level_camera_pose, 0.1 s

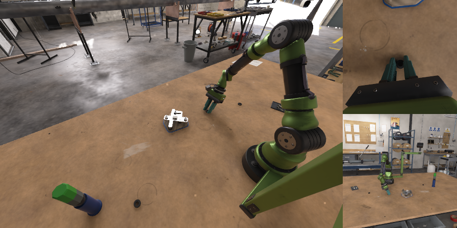R 220 533 576, -34 91 -25, -59 0 81, 23. Camera 550, 0 70 71, 100 0 0
R555633394466591475441500581023

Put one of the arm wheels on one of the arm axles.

R554631393465590475441500581016
